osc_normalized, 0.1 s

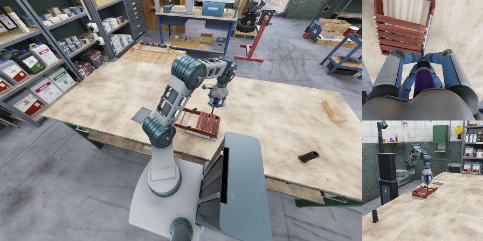R -114 -520 177, 1 -2 -100, -60 -80 0, 21, tips 0 -20 156, 19 0 156, 0 20 155, -19 0 154. Base. Head -75 54. Camera -41 92 775, 15 -57 -81, -97 -26 0

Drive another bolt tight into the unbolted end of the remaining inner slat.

[0.000, 0.001, 0.009, 0.000, 0.000, 0.000, 0.93, 0.000, 0.000, 0.000, 0.000, 0.000, 0.000, 0.000, 0.000, 0.000, 0.000, 0.000, 0.000, 0.000, 0.000, 0.000, 0.000, 0.000]
